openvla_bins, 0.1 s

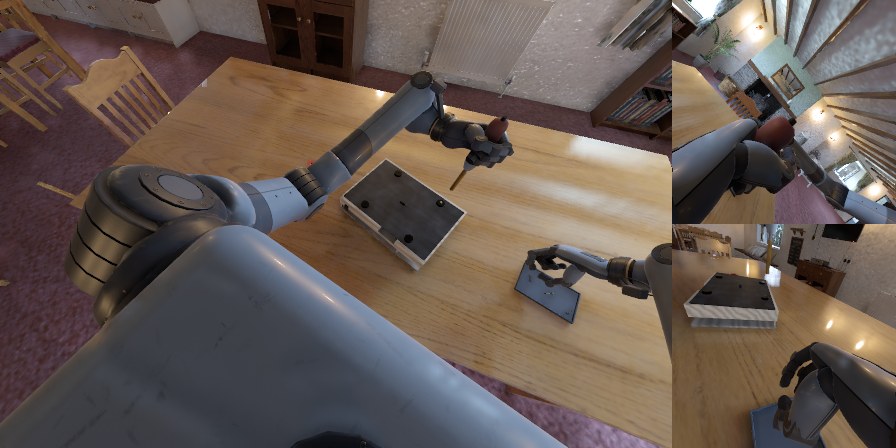R 530 130 609, -35 58 74, -24 -82 53, 2, tips 17 33 107, 25 60 109, 6 44 75, -13 41 67. L 320 -118 450, 9 87 -48, -100 9 -3, 0, tips 38 -57 105, 24 -36 71, 6 -35 70, -12 -31 65. Base. Head 35 62. Camera 651, 0 -47 -88

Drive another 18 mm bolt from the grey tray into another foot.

133 129 130 136 128 115 6 128 128 128 128 128 128 128 128 128 128 128 128 128 128 128 128 128 128 0 128 128 128 128 128 128 128 128 128 128 128 128 128 128 128 128 128
